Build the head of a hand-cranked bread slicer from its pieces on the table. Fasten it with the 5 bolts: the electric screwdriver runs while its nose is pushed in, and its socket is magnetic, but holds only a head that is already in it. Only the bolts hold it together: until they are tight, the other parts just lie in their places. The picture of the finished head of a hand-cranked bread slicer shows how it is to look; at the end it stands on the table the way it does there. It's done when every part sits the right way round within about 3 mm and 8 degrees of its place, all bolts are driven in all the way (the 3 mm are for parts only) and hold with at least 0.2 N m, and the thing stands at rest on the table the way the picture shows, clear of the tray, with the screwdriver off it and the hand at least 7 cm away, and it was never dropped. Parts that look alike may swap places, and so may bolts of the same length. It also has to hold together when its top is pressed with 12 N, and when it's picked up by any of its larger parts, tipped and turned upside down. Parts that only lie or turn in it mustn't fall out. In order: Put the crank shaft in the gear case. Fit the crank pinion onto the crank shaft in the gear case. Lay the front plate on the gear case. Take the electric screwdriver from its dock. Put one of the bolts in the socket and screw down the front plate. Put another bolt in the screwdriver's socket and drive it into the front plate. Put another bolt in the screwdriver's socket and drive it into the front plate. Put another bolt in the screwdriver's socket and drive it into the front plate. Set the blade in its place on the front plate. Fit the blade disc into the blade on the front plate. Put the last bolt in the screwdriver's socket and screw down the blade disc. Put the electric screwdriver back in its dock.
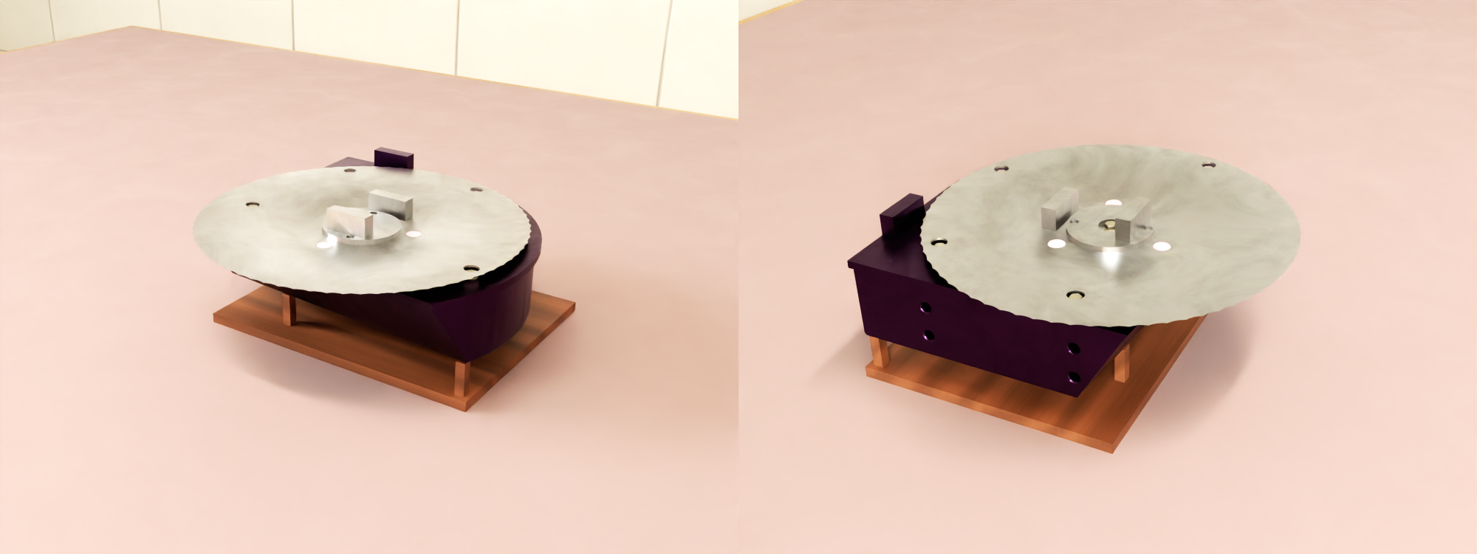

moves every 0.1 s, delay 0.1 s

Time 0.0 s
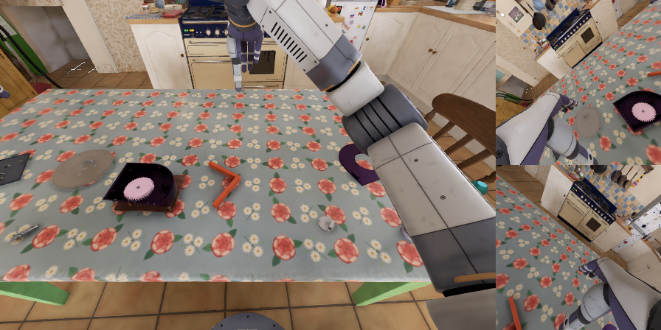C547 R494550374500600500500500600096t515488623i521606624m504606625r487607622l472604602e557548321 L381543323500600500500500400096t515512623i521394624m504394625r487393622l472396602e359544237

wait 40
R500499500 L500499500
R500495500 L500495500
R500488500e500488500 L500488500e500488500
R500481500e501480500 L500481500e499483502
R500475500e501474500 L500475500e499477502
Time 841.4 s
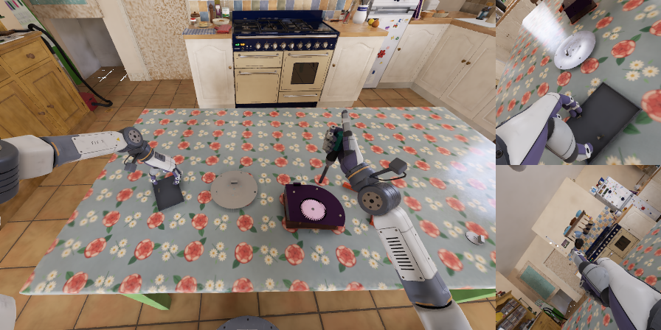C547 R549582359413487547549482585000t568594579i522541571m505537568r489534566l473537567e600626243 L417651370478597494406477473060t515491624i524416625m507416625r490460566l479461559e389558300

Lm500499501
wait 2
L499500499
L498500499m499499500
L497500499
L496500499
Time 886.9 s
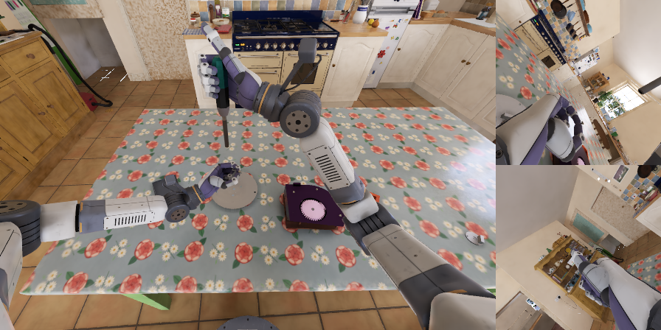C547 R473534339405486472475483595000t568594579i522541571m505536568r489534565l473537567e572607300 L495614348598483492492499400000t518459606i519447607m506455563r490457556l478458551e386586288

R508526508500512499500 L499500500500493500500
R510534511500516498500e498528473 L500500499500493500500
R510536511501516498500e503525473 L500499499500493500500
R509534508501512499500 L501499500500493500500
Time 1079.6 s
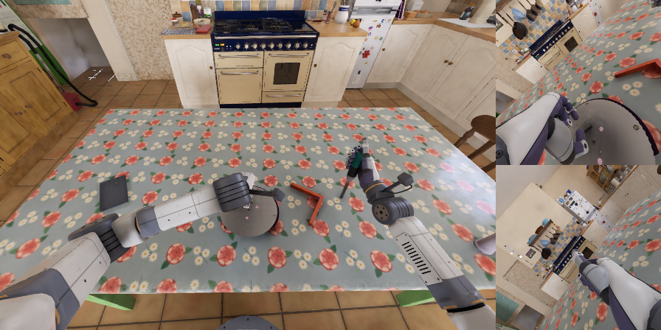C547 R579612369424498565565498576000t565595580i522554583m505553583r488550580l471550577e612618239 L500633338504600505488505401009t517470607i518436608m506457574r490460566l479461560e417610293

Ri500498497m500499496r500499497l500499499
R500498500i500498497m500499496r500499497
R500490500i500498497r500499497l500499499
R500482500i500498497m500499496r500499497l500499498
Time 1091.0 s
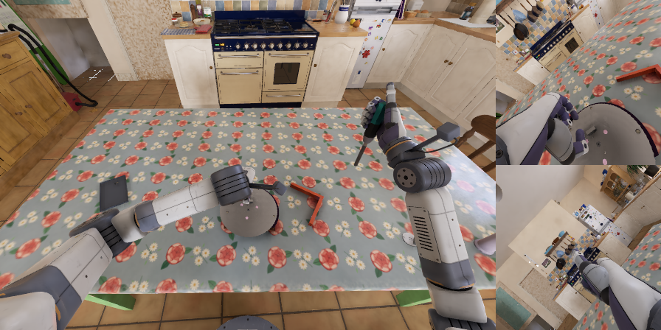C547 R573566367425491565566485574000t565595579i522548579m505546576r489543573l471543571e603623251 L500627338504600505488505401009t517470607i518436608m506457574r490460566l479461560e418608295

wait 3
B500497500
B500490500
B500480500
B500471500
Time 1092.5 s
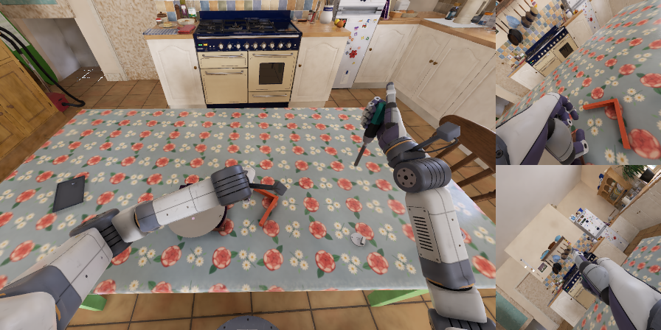C547 R573566367425491565566485574000t565595579i522548579m505546576r489543573l471543571e599623251 L500627338504600505488505401009t517470607i518436608m506457574r490460566l479461560e414608295

B502431499
Rm500500495 B501430500
B500432500
B501435500
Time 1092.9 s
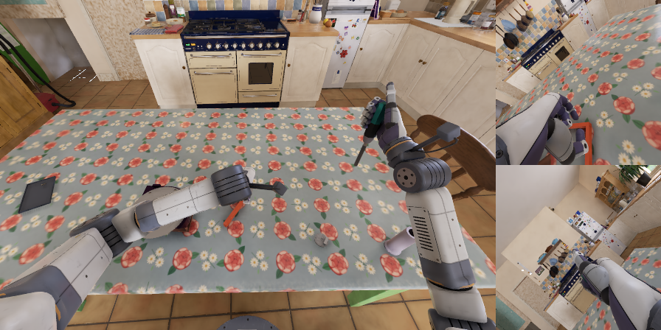C547 R573566367425491565566485574000t565595579i522548579m505546576r489543573l471543571e599623251 L500627338504600505488505401009t517470607i518436608m506457574r490460566l479461560e414608295

B502440499
B501444499
B500450500
B501458500
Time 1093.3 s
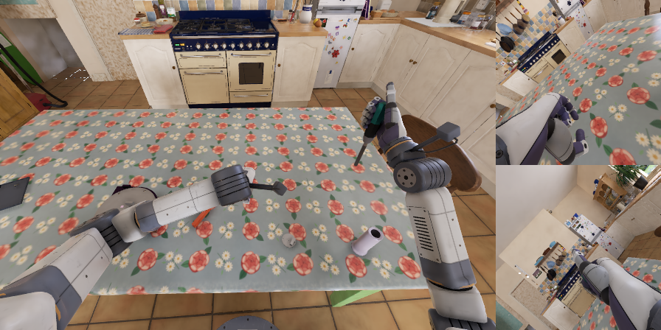C547 R573567367425491565566485574000t565595579i522548579m505545576r489543573l471543571e600623251 L500627338504600505488505401009t517470607i518436608m506457574r490460566l479461560e415608295

B501466500
B500474500
B500483500
B500492500
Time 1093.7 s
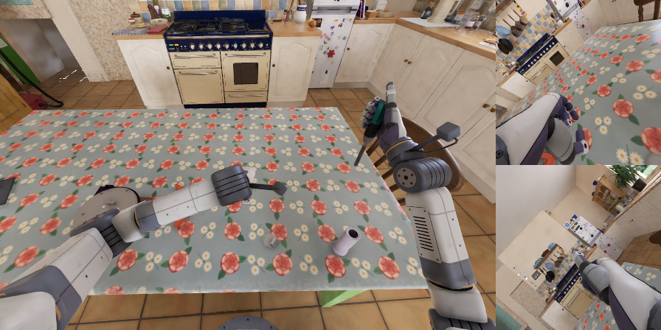C547 R573566367425491565566485574000t565595579i522548579m505545576r489543573l471543571e602623251 L500627338504600505489505401009t517470607i518436608m506457574r490460566l479461560e417608295

hold
hold
hold
hold
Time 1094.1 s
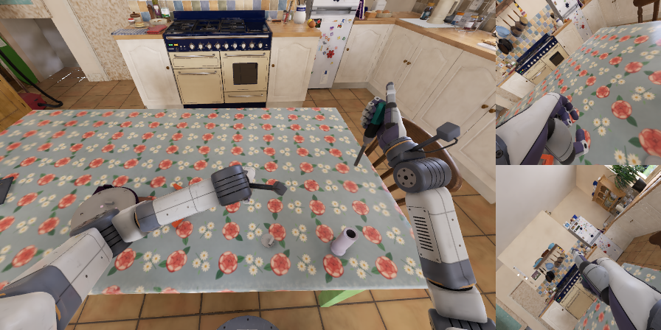C547 R573566367425491565566485574000t565595579i522548579m505545576r489543573l471543571e604623251 L500627338504600505488505401009t517470607i518436608m506457574r490460566l479461560e418608295

hold
hold
R499499500
hold
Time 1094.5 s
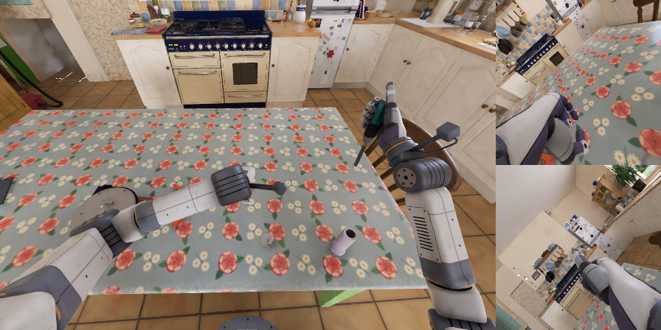C547 R573566367425491565566485574000t565595579i522548579m505545576r489543573l471543571e603623251 L500627338504600505488505401009t517470607i518436608m506457574r490460566l479461560e418608295

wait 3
Lt500501500i500499501
Lt501505506i499494508m500500507
Lt500517515i500481516m499492528
Lt500530517i502468515m498465546
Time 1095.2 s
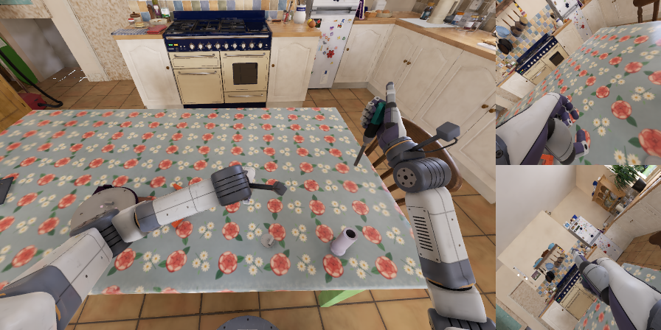C547 R573566367425491565566485574000t565595579i522548579m505545576r489543573l471543571e603623251 L500627338504600505488505401014t518473610i517432613m506457578r490460566l479461560e418608295

Lt500533511i504469508m498441542
Lt499525502i505482501m501446522
Lt498512499i505491499m502470504
Lt497506498m502488499
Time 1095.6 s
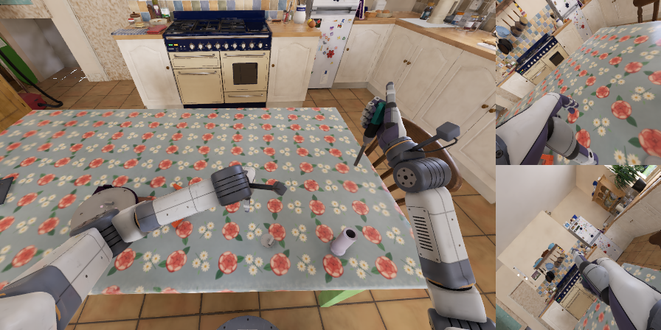C547 R573566367425491565566485574000t565595579i522548579m505545576r489543573l471543571e603623251 L500627338504600505488505401094t517508624i521398625m505401626r490460566l479461560e418608295

Li502497499
hold
hold
hold
hold
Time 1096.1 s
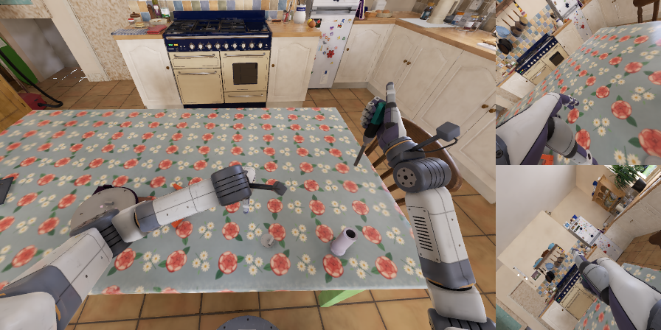C547 R573566367425491565566485574000t565595579i522548579m505545576r489543573l471543571e603623251 L500627338504600505488505401096t515513623i524395624m506394625r490460566l479461560e418608295

hold
hold
hold
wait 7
L503501497500506500500
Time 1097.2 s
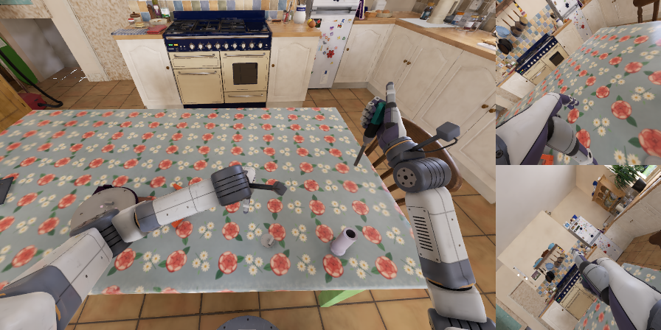C547 R573566367425491565566485574000t565595579i522548579m505545576r489543573l471543571e603623251 L500627338504600505488505401096t515512623i524394624m506394625r490460566l479461560e418608295

L506502494500514500500t501498501i500501501m500502500
L509505490500523501500
L510507488500529501500t500494501i500505501m500504500
L510509486499532501500t500494501i500506501m500506500
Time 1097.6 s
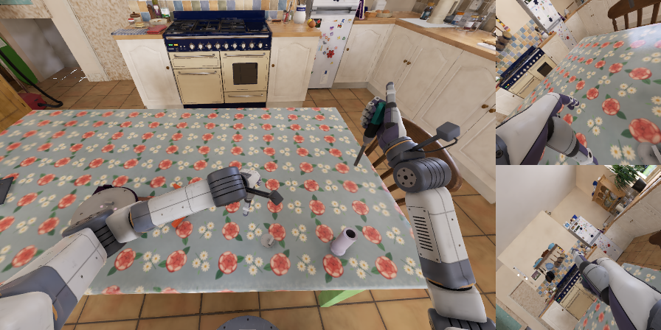C547 R573566367425491565566485574000t565595579i522548579m505545576r489543573l471543571e603623251 L503629335504600504464505407096t515510624i524395625m506395625r490460566l479461560e415607295

L509510485499533500500t500491502i500505501m500504500l500500499
L508510484499533500500t500480503i499509502m500509501r500500498l500500498
L508509484500533500500t501471502i499514502m500513500r500500497l500500497e487487504
L509508484500533500500t501469499i499516502m500515500
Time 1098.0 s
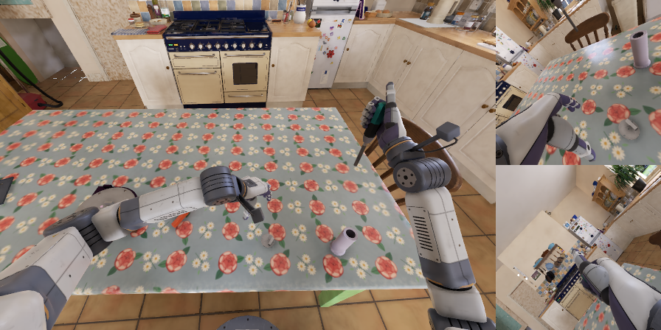C547 R573566367425491565566485574000t565595579i522548579m505545576r489543573l471543571e603623251 L507633329504600501426503433076t515495627i523405627m506403625r490460565l479461558e408604294

L509510485500533501500t502471495i499516500m500515499r500500497l501500497
L509510484499533501500t501478493i500517498m500515498r500500497
L509510484499533500500t502473486i499525493m500525494l501499498
L509510484500533500500t502478488i499525493m499525494r500500497l500500498
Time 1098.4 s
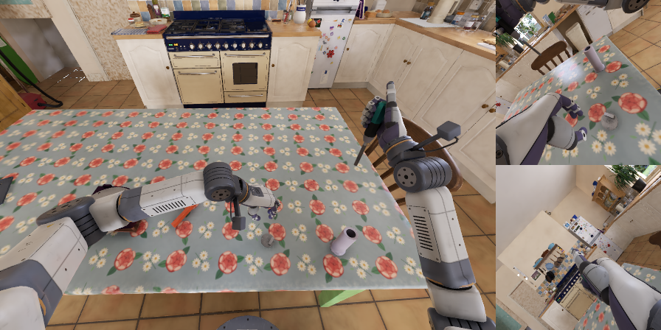C547 R573566367425491565566485574000t565595579i522548579m505545576r489543573l471543571e603623251 L511636322502600499403502476020t517460622i523427626m506423624r490460561l480461555e407598298

L509510483501534501500i499518495m499519496l500500498
L508509483500533501500t500500501i500506499m500506500r500499497l500500498
L508508484500533500500t497524510i501494503m501492506r500500502l500500502
Rr500500496 L508509485501531500500r500500507l500500506
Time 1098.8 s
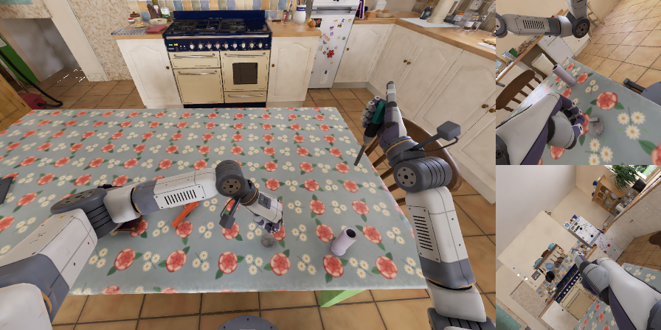C547 R573566367425491565566485574000t565595579i522548579m505545576r489543573l471543571e603623251 L514640315501600499403501524000t518449616i522441623m506444620r490459558l479460553e412596302

L508510487501529500500i501494502
L506513491500521501500m500497501l500500504
L503515496500510501500
L501511498500503500500r500500501
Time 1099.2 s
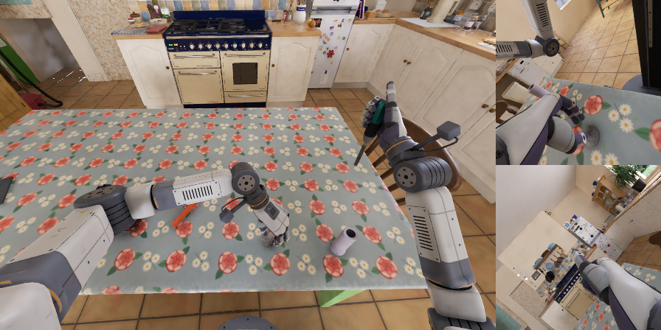C547 R573566367425491565566485574000t565595579i522548579m505545576r489542573l471543571e603623251 L517645311500600499418500557021t515471625i523435625m506435625r490460565l479461559e421597305

hold
L500501500
hold
L500500500
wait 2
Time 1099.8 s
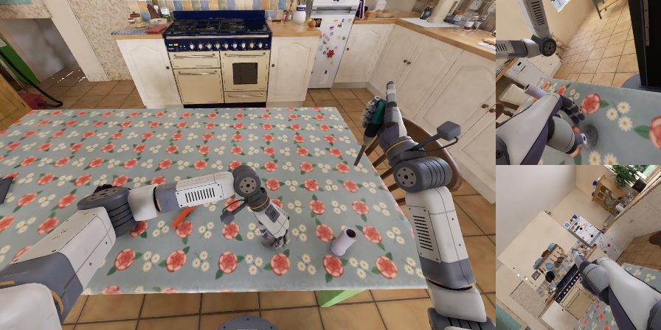C547 R573566367425491565566485574000t565595579i522548579m505545576r489542573l471543571e603623251 L517647310500600500418500558022t515472625i523435625m506434625r490460566l479461559e422598304

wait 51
L500502500t500499500i500501500m500501500
L503507501
L505511502
L503510501m500501500
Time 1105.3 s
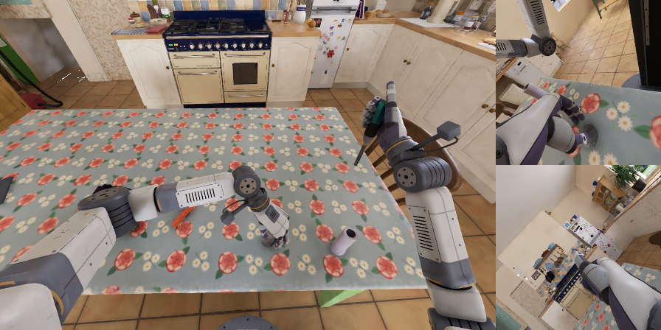C547 R573566367425491565566485574000t565595579i522548579m505545576r489542573l471543571e603623251 L518649311500600500418500558021t515471625i523435625m506435625r490460566l479461559e422599304

L501509500
L500508500501500500500
L500506501
L500503501
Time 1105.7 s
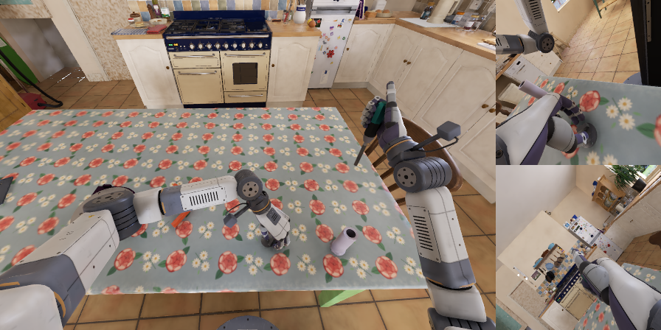C547 R573566367425491565566485574000t565595579i522548579m505545576r489542573l471543571e603623251 L519653311500600500418500558020t515471625i523436625m506436625r490460566l479461559e424600304

hold
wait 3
Lt500496500i500504500m500504500
Lt501495498i500502499m500502499r500500499
Lt501490497i500505498m500504498r500500497l500500498
